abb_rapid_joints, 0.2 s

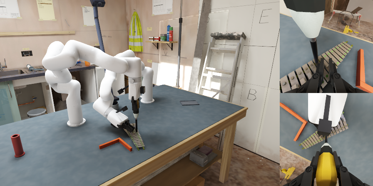R joints 129 -36 -86 120 -39 68 24, 456 -93 191, 0 0 -100, -59 80 0, 33. L joints 91 52 -27 95 -53 59 139, 439 -132 47, 83 36 -43, 44 -90 9, 12. Camera 1304 -710 613, -75 58 -31, 61 79 -2
T_ROB_R: MoveAbsJ [128.5,-35.6,-86.0,119.8,-38.8,68.4,23.5], vmax, fine, tool0;
T_ROB_R: g_MoveTo 32.5;
T_ROB_L: MoveAbsJ [91.4,51.5,-27.4,95.4,-52.7,58.8,138.8], vmax, fine, tool0;
T_ROB_L: g_MoveTo 12.0;

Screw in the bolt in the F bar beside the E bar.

T_ROB_R: MoveAbsJ [128.6,-35.7,-86.3,120.1,-38.9,68.2,23.6], vmax, fine, tool0;
T_ROB_R: g_MoveTo 22.8;
T_ROB_L: MoveAbsJ [91.3,51.8,-27.2,95.7,-52.7,58.2,139.1], vmax, fine, tool0;
